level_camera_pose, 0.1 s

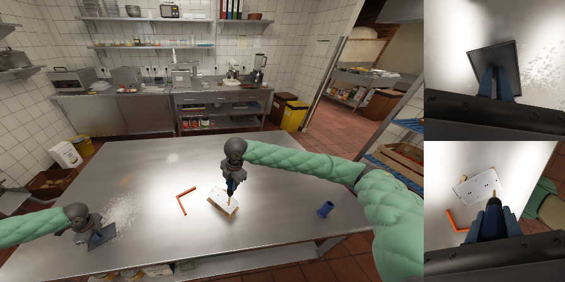R 89 530 405, 0 100 0, 59 0 -80, 32. L -537 763 284, 0 100 0, -13 0 99, 9. Camera 1538, 0 58 82, 100 0 0
R522633351500600500559500420032 L366691321500600500487500599009

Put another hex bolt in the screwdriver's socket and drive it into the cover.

R522632351500600500559500420022 L366691321500600500487500599000
